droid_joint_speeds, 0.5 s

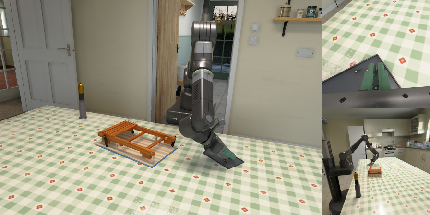R joints -16 62 74 55 72 47, 501 270 36, -38 71 -60, 89 46 -1, 6. Torso joints 432. Base. Camera 1383 274 504, -90 -32 -31, -34 94 3

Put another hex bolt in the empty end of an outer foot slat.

[0.17, -0.31, 0.11, -0.53, 0.00, 0.48, 1.00, 0.000, 0.000, 0.000, 0.000]
